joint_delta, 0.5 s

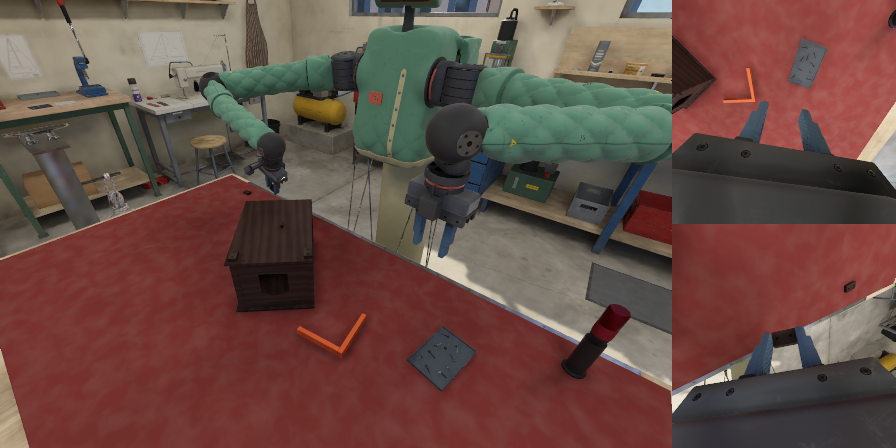R joints 82 51 -101 130 -98 103 84, 514 -235 905, -20 -37 -91, 0 -93 38, 32. L joints 95 72 -91 114 92 -92 -144, 678 448 1083, 0 0 -100, 10 100 0, 44. Torso joints 708. Base. Camera 1141 603 1434, -63 -53 -56, -65 76 1

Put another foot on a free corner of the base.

R632449432538467496698468 L501499511499505490500500 T489
